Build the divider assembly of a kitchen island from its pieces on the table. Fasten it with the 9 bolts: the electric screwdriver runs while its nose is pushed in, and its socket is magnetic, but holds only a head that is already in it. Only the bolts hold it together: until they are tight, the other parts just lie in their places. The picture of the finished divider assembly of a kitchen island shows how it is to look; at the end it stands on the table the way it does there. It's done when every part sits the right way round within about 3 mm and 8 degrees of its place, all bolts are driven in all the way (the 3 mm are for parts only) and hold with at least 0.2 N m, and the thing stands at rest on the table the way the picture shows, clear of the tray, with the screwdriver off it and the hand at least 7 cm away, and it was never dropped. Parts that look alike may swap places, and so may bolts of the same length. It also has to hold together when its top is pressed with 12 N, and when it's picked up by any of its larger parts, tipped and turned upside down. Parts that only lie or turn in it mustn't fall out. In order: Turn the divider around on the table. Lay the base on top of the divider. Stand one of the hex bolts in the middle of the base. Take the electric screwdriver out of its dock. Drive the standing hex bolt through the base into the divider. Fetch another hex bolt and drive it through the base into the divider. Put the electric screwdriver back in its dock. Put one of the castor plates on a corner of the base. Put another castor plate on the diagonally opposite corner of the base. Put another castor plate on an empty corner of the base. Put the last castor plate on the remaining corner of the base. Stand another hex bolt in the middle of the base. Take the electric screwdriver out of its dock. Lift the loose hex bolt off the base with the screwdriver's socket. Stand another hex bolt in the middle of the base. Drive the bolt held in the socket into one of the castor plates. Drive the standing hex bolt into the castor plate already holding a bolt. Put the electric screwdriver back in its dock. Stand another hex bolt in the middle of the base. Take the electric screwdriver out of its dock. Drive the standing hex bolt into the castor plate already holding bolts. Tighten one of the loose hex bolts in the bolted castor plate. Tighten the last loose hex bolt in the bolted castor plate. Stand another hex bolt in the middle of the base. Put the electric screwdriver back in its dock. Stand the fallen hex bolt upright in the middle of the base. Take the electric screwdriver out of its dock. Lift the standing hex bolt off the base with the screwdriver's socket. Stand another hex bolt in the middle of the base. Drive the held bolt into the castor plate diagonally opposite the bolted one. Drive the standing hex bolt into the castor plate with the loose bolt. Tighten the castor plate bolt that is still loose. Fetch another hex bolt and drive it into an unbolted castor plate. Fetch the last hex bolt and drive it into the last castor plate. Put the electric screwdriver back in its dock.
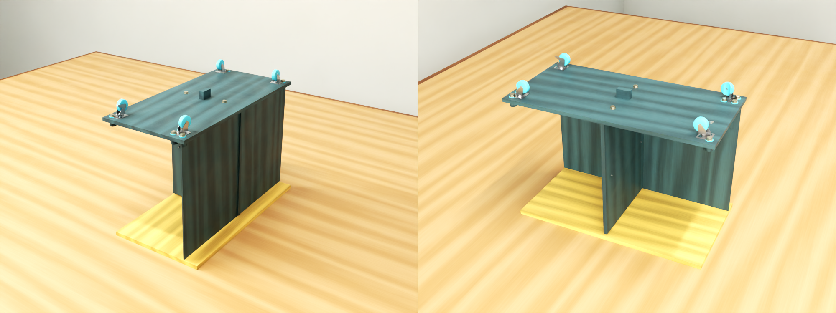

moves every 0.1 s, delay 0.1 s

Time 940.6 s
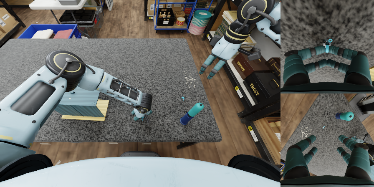C558 R570584333505600497430501429056t518464631i519536631m481536631r481464631e616547274 L499665315493599513410499457003t519509608i519489609m481493608r481505608e444559306 E500558

L472461505
L466451507
L462445509
L461445509
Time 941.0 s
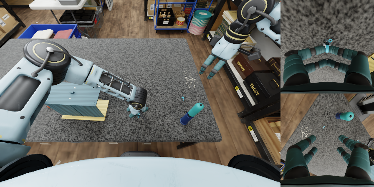C558 R570584333505600497430501429056t518464631i519536631m481536631r481464631e616547274 L492655316493599513410500457003t519509608i519489609m481493608r481505608e435550306 E500558

L460447509
L461451508
L461457509499497500500
L462463509499490501500
